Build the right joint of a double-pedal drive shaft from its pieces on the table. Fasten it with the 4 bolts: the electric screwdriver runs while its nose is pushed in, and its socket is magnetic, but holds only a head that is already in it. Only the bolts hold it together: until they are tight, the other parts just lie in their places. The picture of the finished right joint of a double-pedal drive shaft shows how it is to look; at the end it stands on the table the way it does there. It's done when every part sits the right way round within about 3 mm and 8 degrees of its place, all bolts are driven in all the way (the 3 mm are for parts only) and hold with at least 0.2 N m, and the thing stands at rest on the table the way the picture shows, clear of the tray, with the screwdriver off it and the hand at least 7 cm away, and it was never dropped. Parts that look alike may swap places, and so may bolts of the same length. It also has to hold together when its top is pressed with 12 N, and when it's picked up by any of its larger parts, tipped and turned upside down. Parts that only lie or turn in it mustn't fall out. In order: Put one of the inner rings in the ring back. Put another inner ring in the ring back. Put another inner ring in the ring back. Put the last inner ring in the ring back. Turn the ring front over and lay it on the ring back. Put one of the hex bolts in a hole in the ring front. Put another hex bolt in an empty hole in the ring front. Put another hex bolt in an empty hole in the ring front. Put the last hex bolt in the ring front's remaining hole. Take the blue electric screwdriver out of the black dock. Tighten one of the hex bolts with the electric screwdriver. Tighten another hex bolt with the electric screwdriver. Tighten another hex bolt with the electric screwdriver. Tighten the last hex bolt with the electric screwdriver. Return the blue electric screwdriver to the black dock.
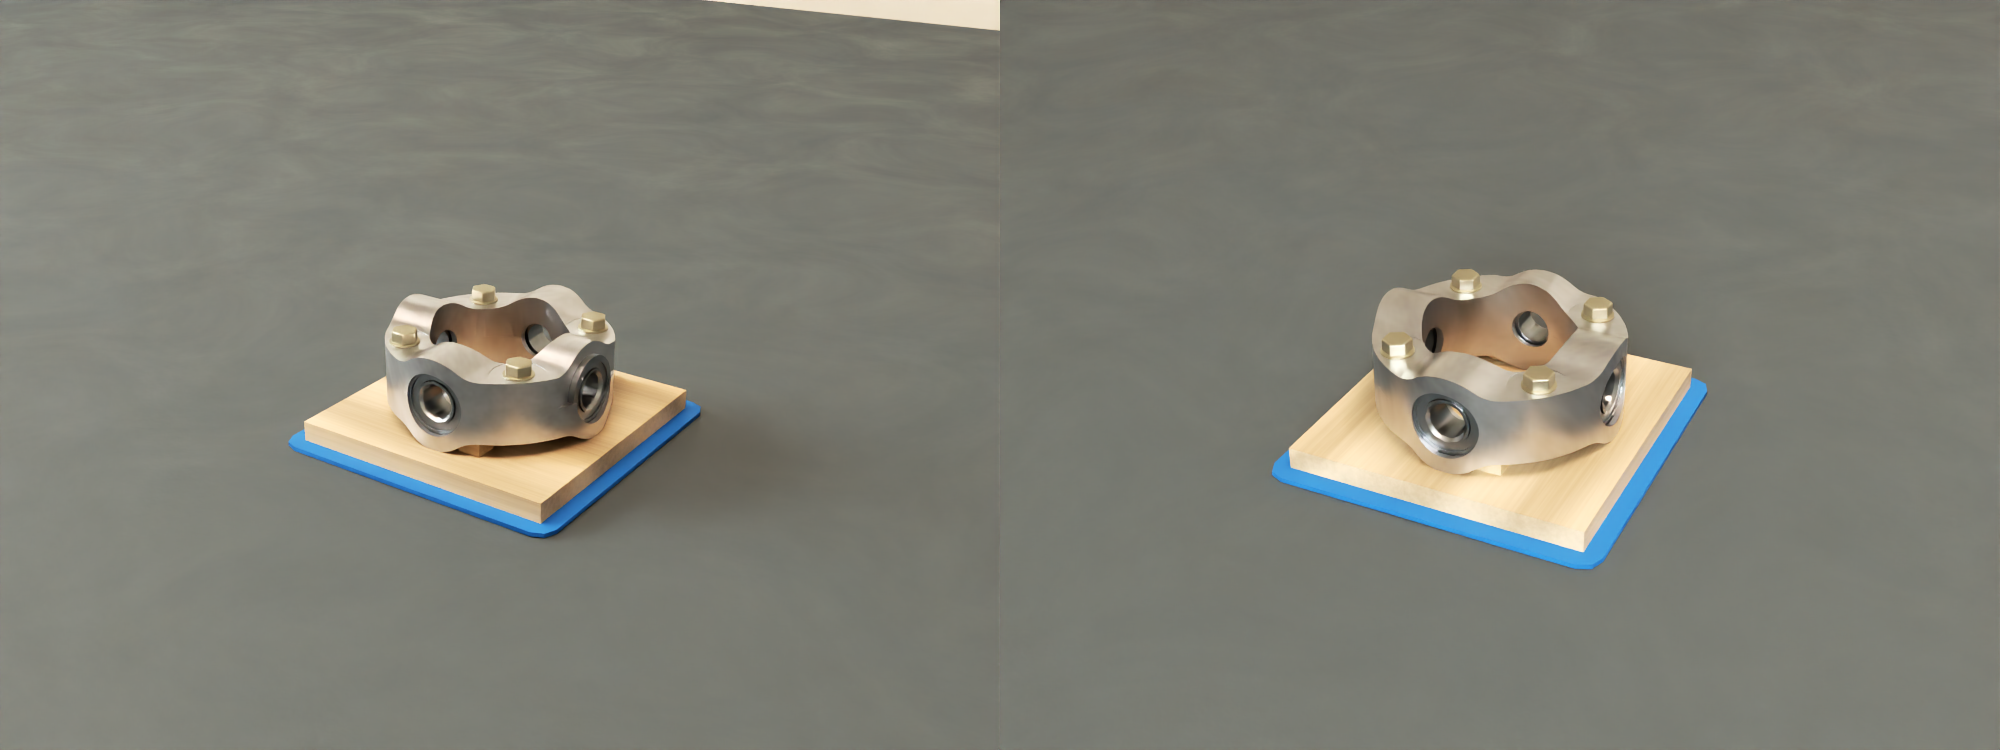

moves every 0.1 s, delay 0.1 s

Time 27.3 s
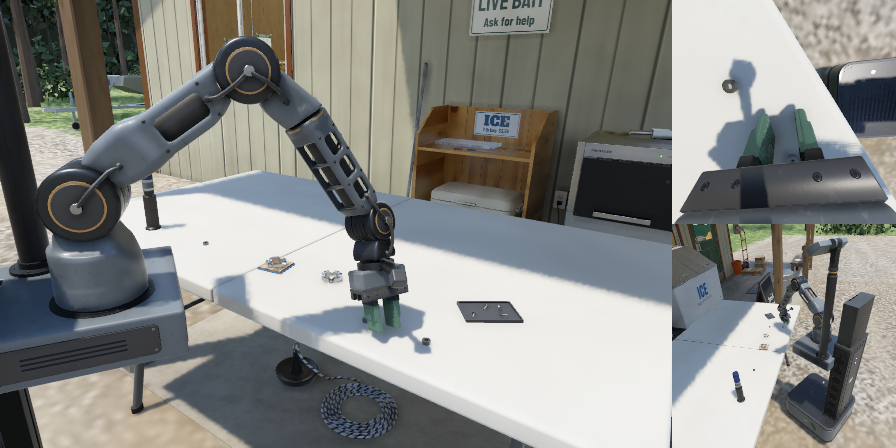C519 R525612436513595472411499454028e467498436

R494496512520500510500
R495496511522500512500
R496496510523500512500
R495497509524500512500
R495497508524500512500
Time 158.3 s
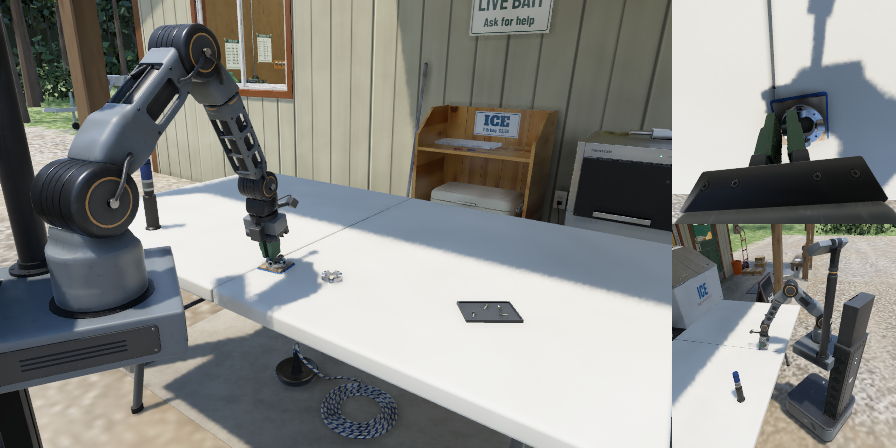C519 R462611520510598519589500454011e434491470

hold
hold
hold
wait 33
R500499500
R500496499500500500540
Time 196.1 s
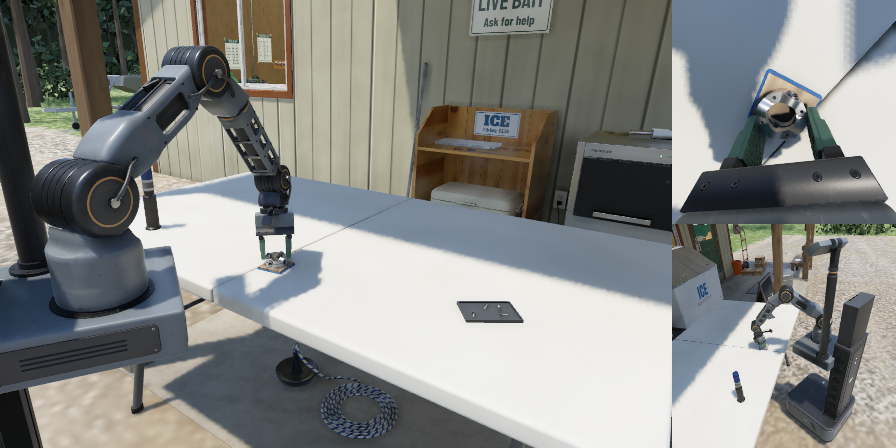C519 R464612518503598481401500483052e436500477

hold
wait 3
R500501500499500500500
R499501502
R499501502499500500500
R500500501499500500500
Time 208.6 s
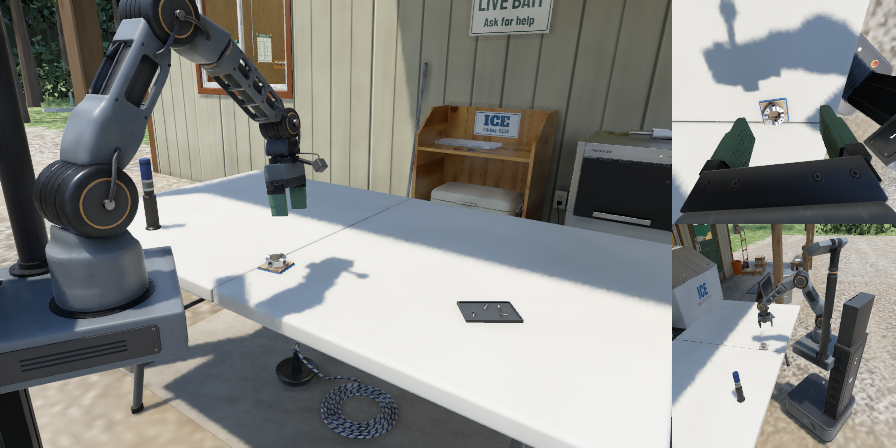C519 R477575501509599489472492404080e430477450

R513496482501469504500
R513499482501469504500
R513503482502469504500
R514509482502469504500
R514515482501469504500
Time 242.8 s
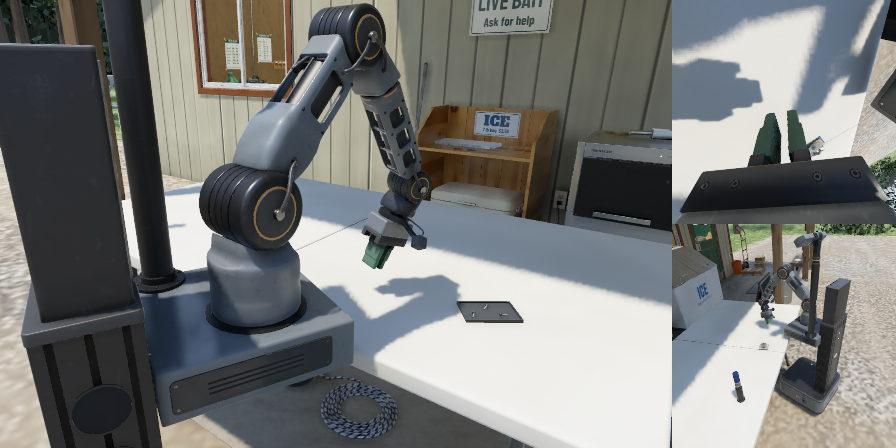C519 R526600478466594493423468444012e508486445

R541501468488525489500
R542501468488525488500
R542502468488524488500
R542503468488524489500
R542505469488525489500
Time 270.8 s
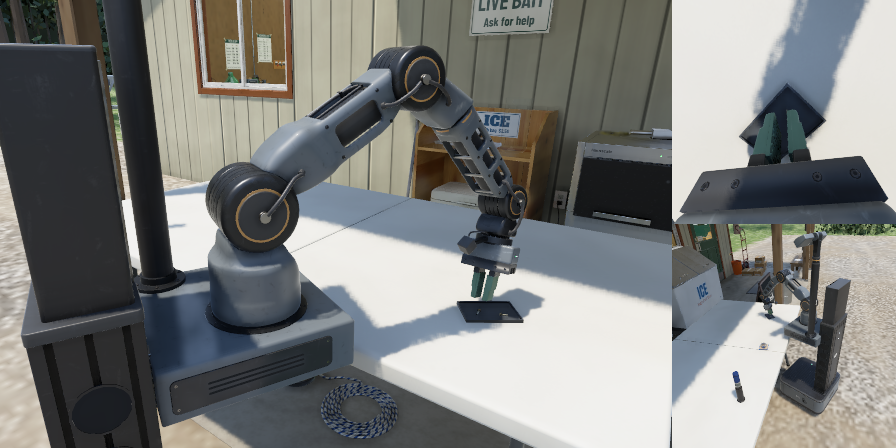C519 R575606455482595475420500559012e529500439

R492496486500490500500
R491502484500489500500
R493507490500492500500
R496508495
R499506499
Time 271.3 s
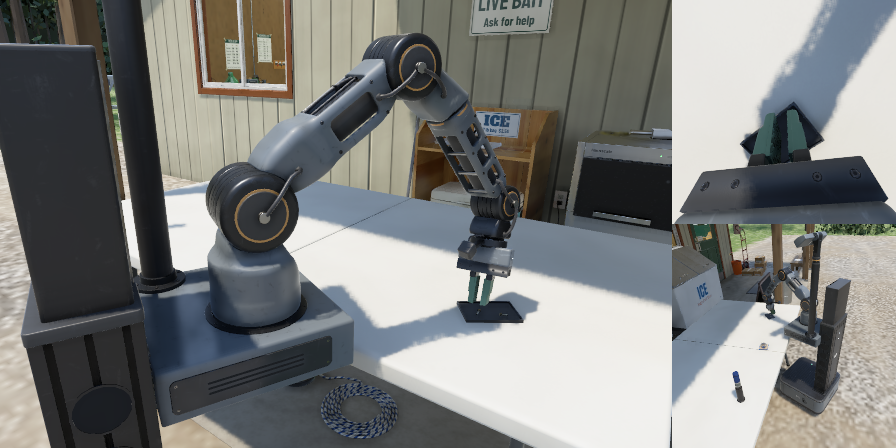C519 R572606449486595473412500548012e527497437

hold
hold
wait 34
R500499500
R500496500
R498491500500504500500
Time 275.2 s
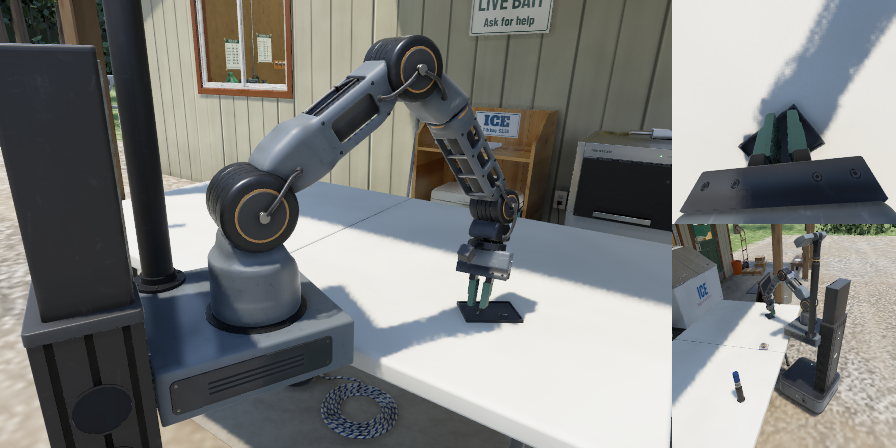C519 R572607449486595473412500548012e527498437

R496490499500507500500
R495499499500508501500
R496508499500507501500
R498510500
R499506500
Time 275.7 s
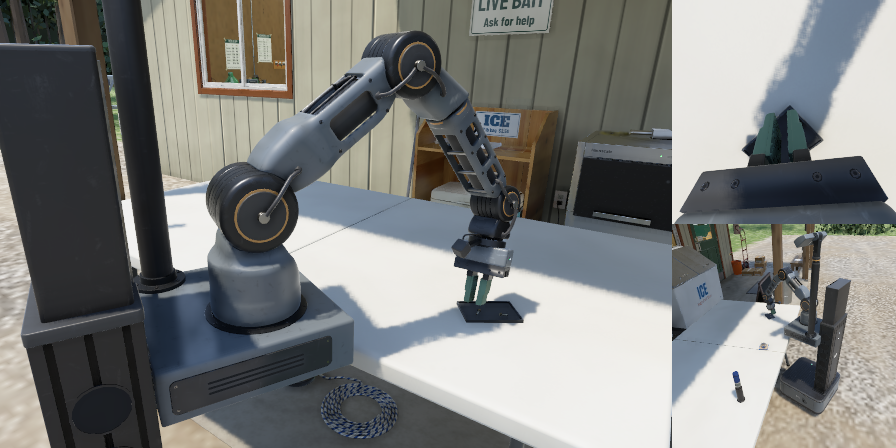C519 R570606449482595475418500557012e527497436

hold
R500501500
hold
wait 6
R501500501
R501500502499501500500
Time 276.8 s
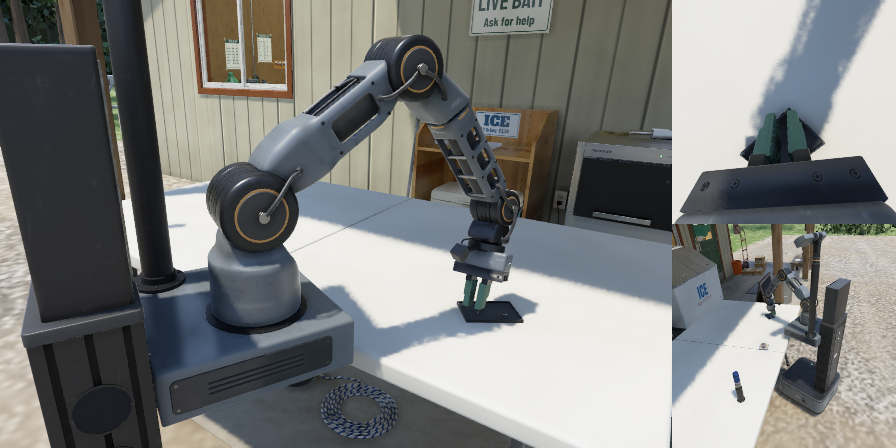C519 R570608449482595475418500557012e527498436

R502500504497501501500
R503500505495500503500
R504500505492500506500
R504501505489500508500
R504501506487500509500
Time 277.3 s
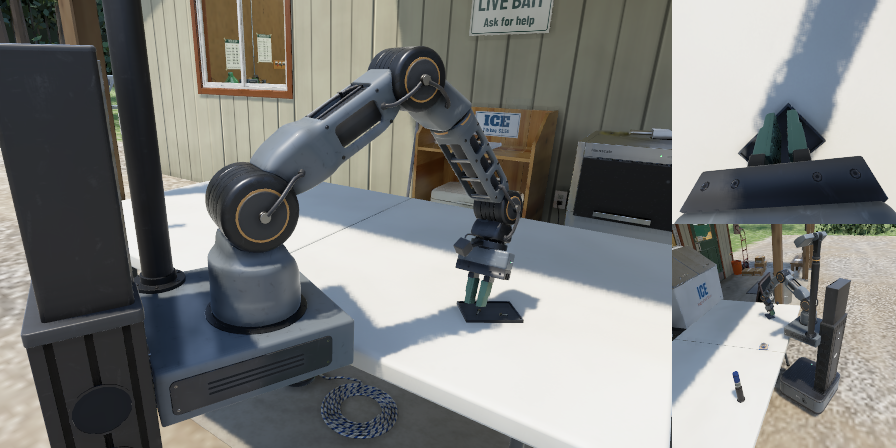C519 R571608451476591467419500558012e529501439

R504502506487500510500
R504504505487500510500
R503506504489500508500
R502507503494500504500
R501508502
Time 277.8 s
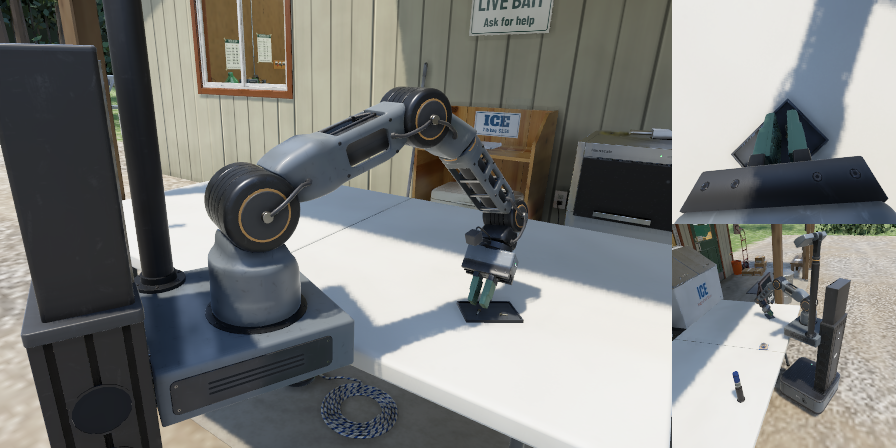C519 R574610454463577448419500558012e535518446

R500507501
R500506500
R500503500500500500500
R500502500
hold
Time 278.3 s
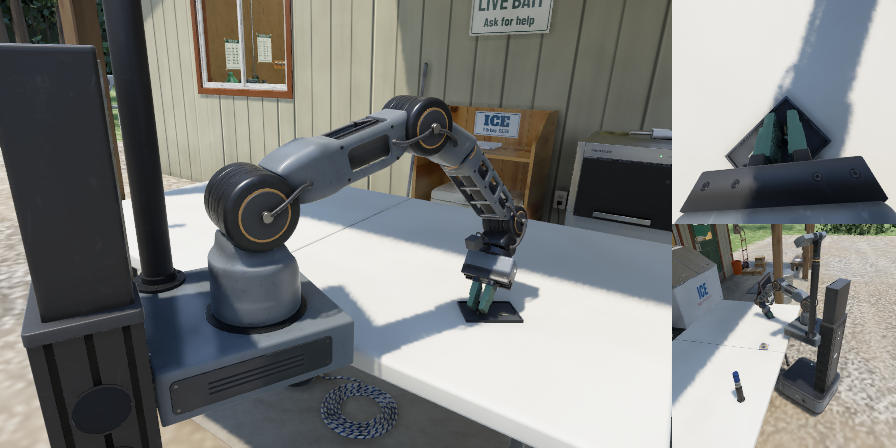C519 R574612454463577448419500558012e535520447

hold
R500500500500500500488
hold
hold
hold
hold
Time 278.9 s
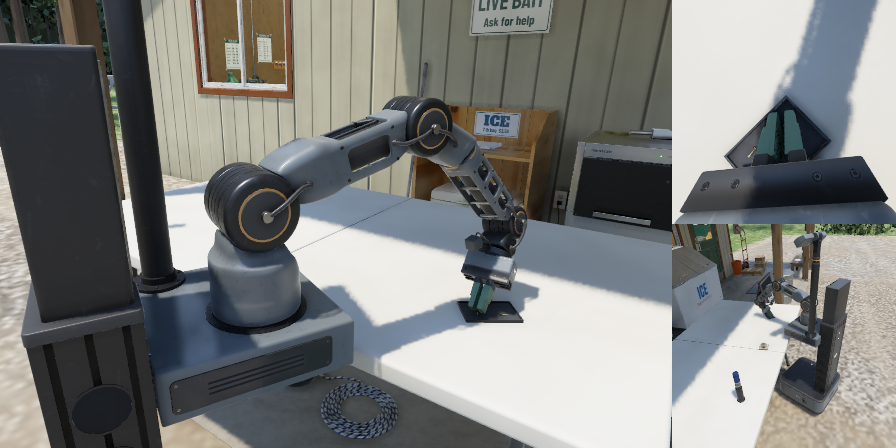C519 R574613454463577448419500558006e535520447

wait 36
R501498500
R500494500500499500500
R497487501501496500500
R493482504502490499500
R487480507504481498500
R481482510506473497500
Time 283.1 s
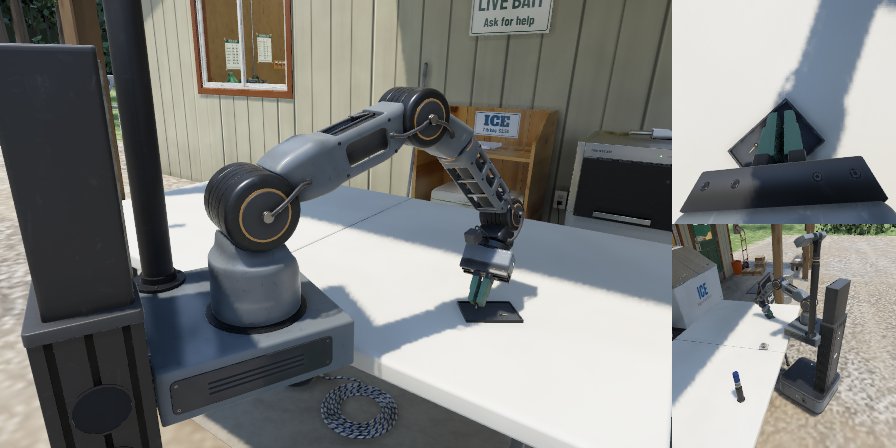C519 R572607455469578446413500550006e531511448

R477485511507469497500
R476489511508468498500
R476491511508468499500
R477492512508469500500
R478493512508469501500
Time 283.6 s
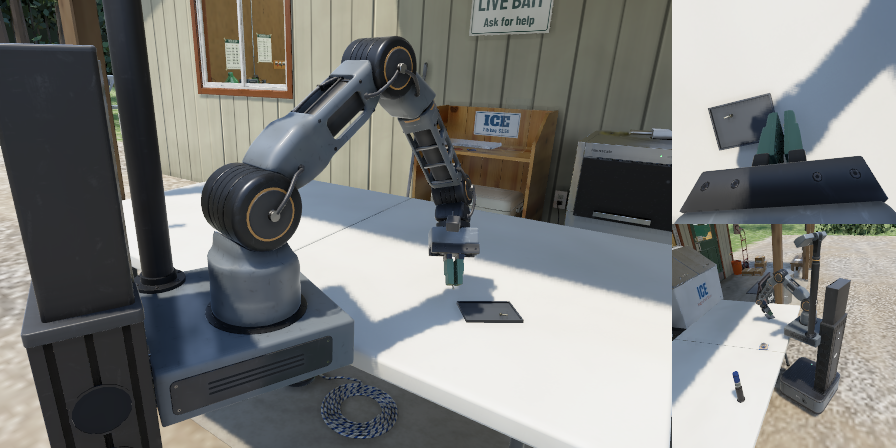C519 R560600461503586449400500495006e515493449

R478494512508469502500
R477495511508469503500
R477496511507469504500
R478496511506469504500
R477495511506468505500
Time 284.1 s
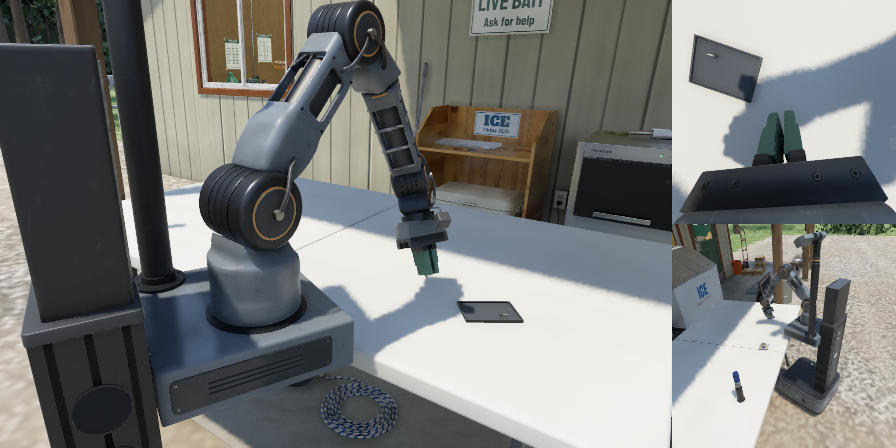C519 R548598467522593469418500442006e503482445

R476496511506469506500
R476497511505469507500
R477497511504468507500
R478497512504468507500
R478498512503469508500
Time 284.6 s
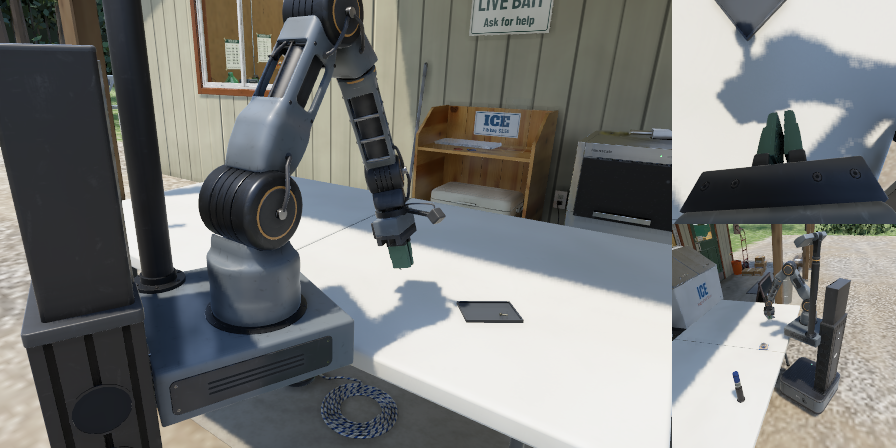C519 R536596473522597491463500407006e495477440

R477498512502469508500
R477498511500468508500
R478498511500468508500
R478498511499468508500
R477498511498468508500
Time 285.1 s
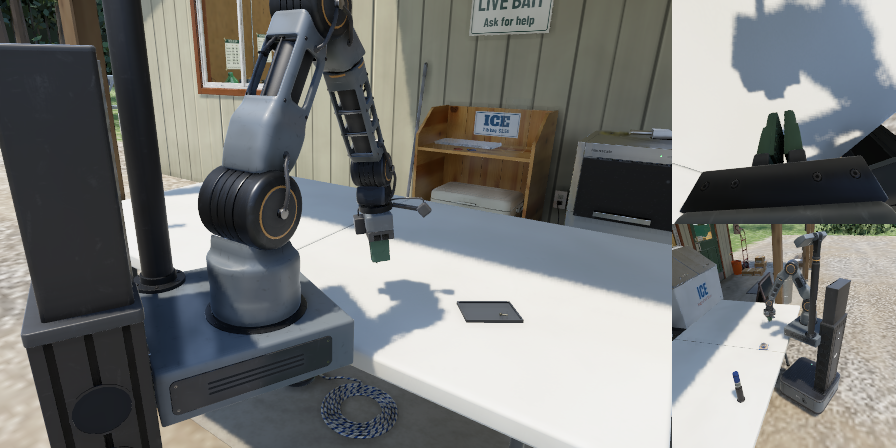C519 R525595478511599501513500401006e492475439

R477499511497468508500
R478501512496468507500
R478501512495469506500
R478501512495469506500
R477500511494468506500
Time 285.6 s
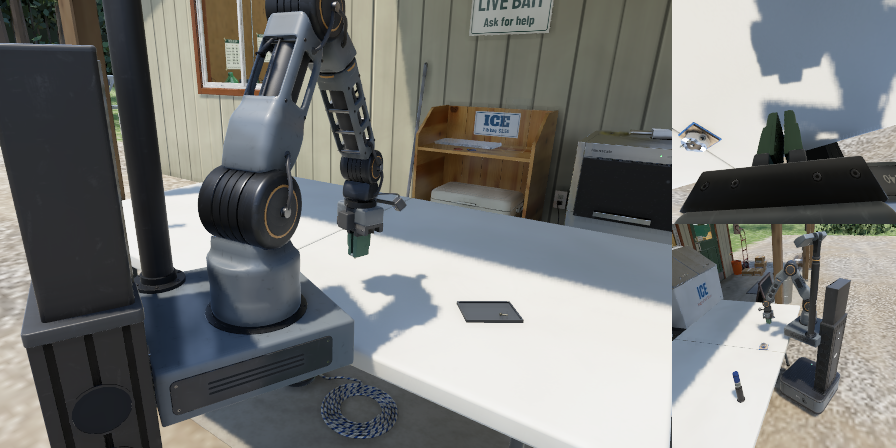C519 R514595484498600498565500424006e490476442

R477501511494468505500
R477500511493468504500
R478501510493469503500
R478501511492468502500
R477502511492468501500
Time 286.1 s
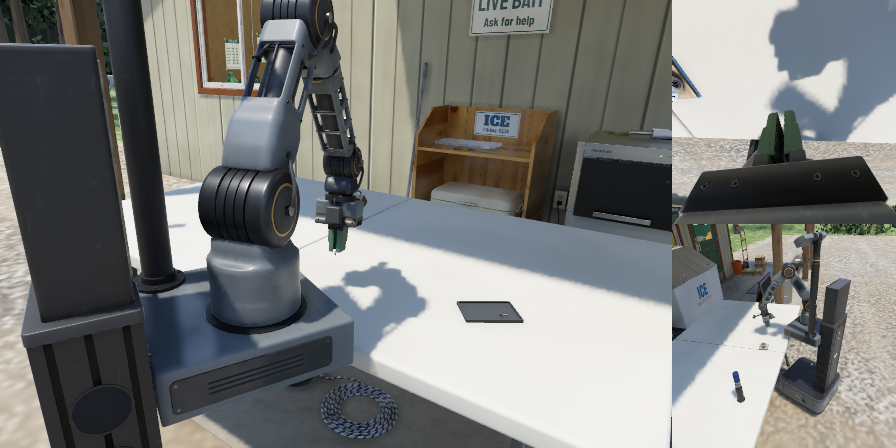C519 R502595490495598483596500471006e486479449

R478502512492469501500
R478502511492470500500
R477502512492469499500
R476502512493469498500
R477503512494469497500
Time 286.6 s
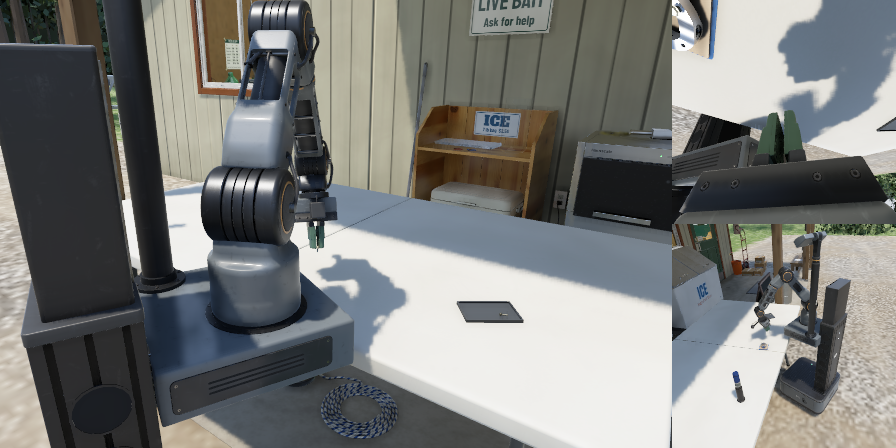C519 R489596497510594468594501533006e476484459

R477504511494469496500
R477504511494468495500
R477504511494468494500
R478504512495469494500
R479505512496469494500
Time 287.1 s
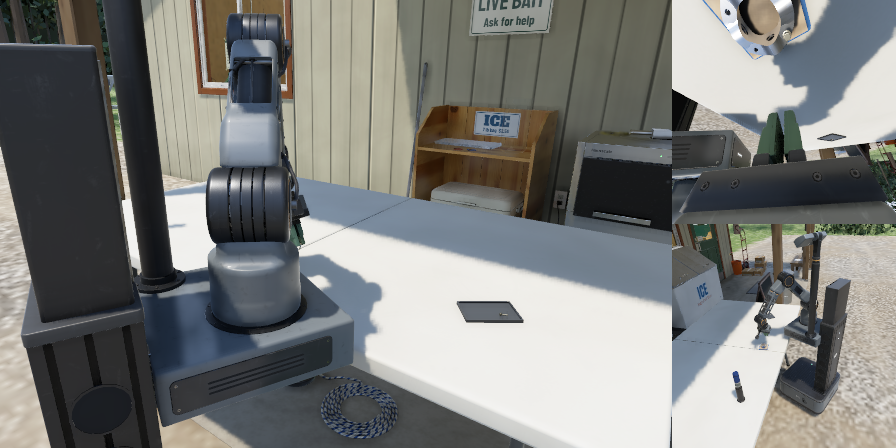C519 R478598502534589470565501576006e466488463

R478505512497469493500
R476506511498469492500
R476507511498469492500
R478509511499469492500
R478512511500468493500
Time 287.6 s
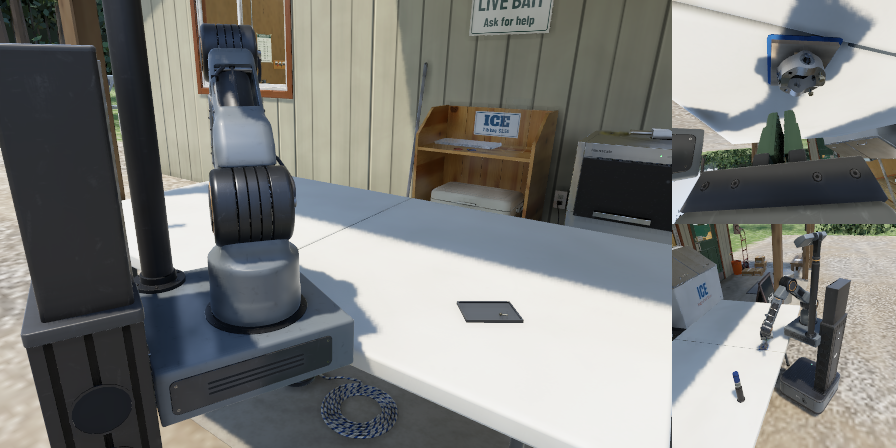C519 R465601509558581494509501600006e451493465

R478515509501471493500
R484516506501479495500
R491514504501487497500
R496509502
R499504500
